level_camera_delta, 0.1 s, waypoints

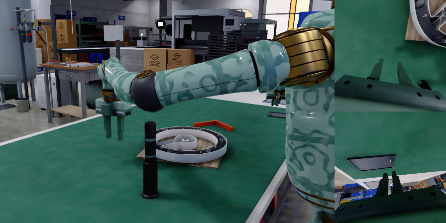R 574 338 1514, 14 71 69, -98 0 20, 12. L -169 320 916, 0 100 -1, 90 -1 -44, 38. Base. Camera 417, 0 25 97, 100 -1 0

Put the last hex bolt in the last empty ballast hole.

R506526494500501501500 L500501500501500500500 B500501499
